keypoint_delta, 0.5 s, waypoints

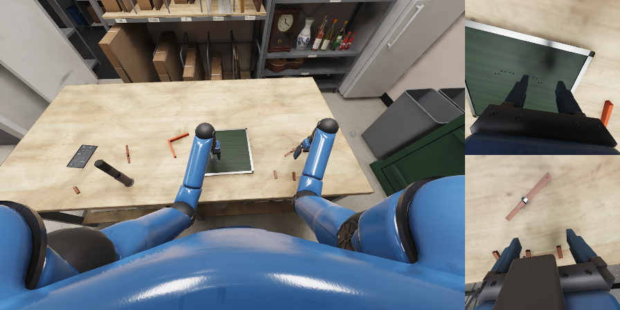R 383 701 420, 0 100 0, 100 0 5, 94. L -104 697 408, 1 100 7, -99 2 -10, 55. Base. Camera 767, 0 86 52, 100 0 0

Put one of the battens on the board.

R500500500 L328487517520492546454491556 B500500500
